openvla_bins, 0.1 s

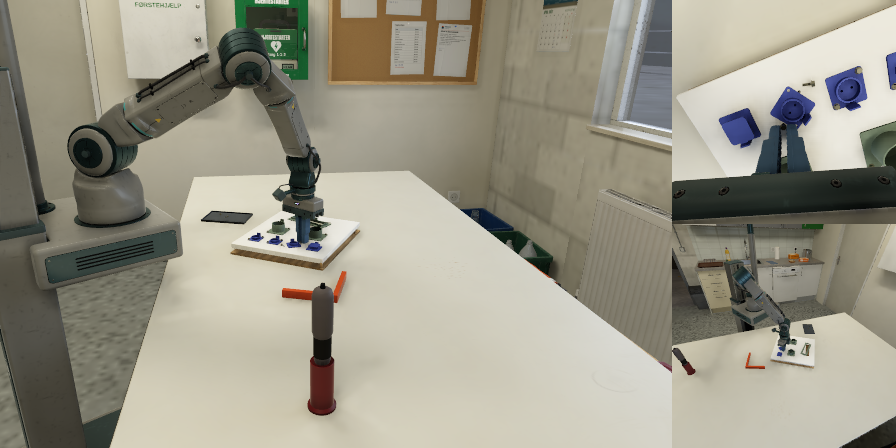R -93 39 1405, -2 94 34, -80 -22 55, 6. Base. Camera 569, 2 -94 -34

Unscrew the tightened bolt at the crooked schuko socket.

129 128 128 127 153 137 46 128 128 128
